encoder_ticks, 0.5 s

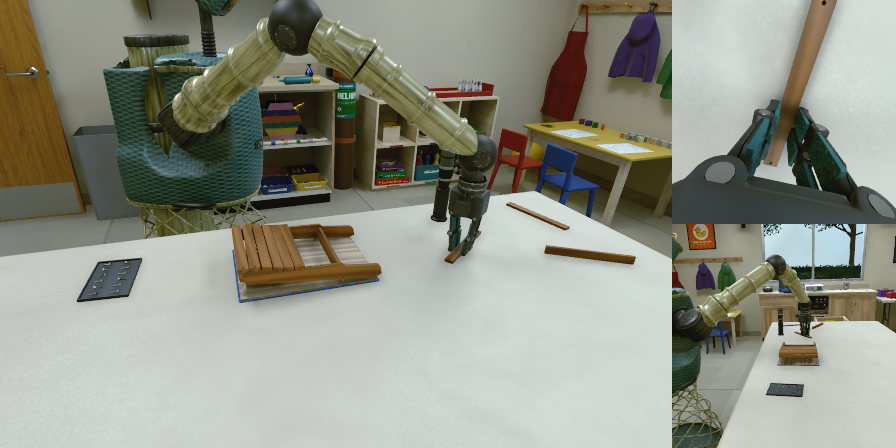R joints 127 22 13 77 -30 -55 -58, 883 -372 22, -1 0 -100, 91 -41 0, 20. Torso joints 455. Base. Camera 762 -1312 517, -19 88 -45, 98 22 2
3496,2301,2193,2926,1712,1426,1393,20,455,0,0,2048

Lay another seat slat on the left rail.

3574,2326,2177,2985,1689,1389,1342,15,455,0,0,2048
